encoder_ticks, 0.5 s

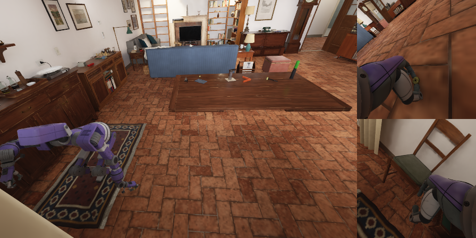R joints 50 79 17 144 77 -81 37, 470 -258 638, 0 0 -100, 97 25 0, 17, tips 17 25 106, 17 69 107, 6 44 74, -10 40 66. L joints 36 7 -3 32 -29 -50 155, 146 344 -5, -1 1 -100, 62 -79 -1, 9, tips 17 -30 105, 18 -64 107, 7 -44 68, -10 -41 60. Torso joints 11. Base. Camera 975 972 1571, -80 -8 -59, -6 100 -5
2616,2946,2244,3684,2921,1129,2468,17,17,25,106,17,69,107,6,44,74,-10,40,66,2455,2123,2016,2417,1722,1476,3817,9,17,-30,105,18,-64,107,7,-44,68,-10,-41,60,11,0,0,2048

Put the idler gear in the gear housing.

2616,2948,2243,3684,2921,1130,2469,17,17,24,107,17,70,107,6,44,74,-10,40,66,2455,2124,2015,2418,1722,1475,3817,5,17,-33,106,18,-62,107,7,-44,69,-10,-41,60,11,0,0,2048
